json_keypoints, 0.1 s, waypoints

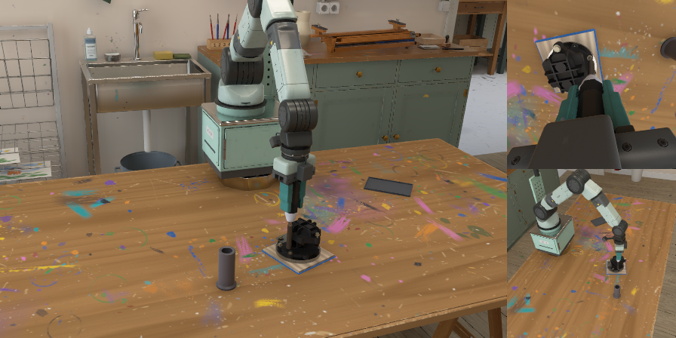R 511 -77 162, 0 0 -100, 33 -94 0, 30. Camera 1626 -619 775, -86 34 -39, 35 94 4
{"arm": {"points": [510.0, -77.1, 281.9, 502.2, -54.1, 161.8, 518.8, -100.9, 162.1]}}

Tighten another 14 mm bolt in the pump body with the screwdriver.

{"arm": {"points": [478.3, -87.1, 294.8, 475.3, -78.1, 174.7, 482.0, -97.0, 174.8]}}
